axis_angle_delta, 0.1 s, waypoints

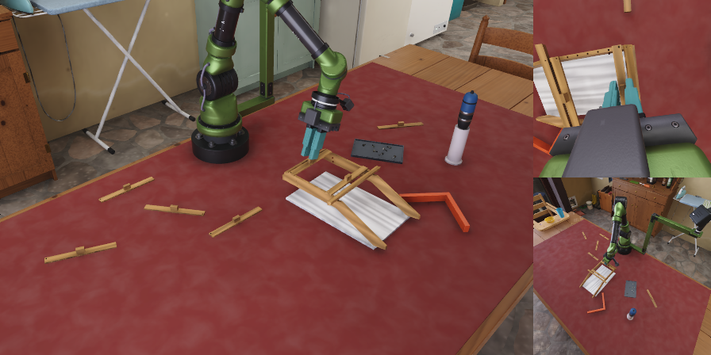R 313 43 112, 3 -34 -94, -100 -7 -1, 14. Camera 985 -755 771, -59 56 -58, 69 73 1

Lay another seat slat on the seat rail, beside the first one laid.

position: -0.3 -4.0 2.5; rotation: 0.23 0.05 0.97 13.9
